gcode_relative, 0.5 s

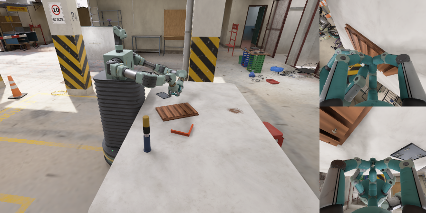R 528 -17 89, 17 54 -82, -70 66 29, 13, tips 0 -15 133, 13 7 132, -12 7 132. L 529 -12 72, -23 -72 -66, 21 63 -75, 0, tips 0 8 132, 7 -4 131, -7 -4 131. Base. Camera 585 -1430 702, -13 88 -47, 99 14 0

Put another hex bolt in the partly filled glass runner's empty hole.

T1 G91 G1 X0.5 Y2.2 Z-1.7 A0.0 B0.0 C0.0 S13.4
T2 G91 G1 X-0.5 Y-0.3 Z-0.6 A0.0 B0.0 C0.0 S0.2
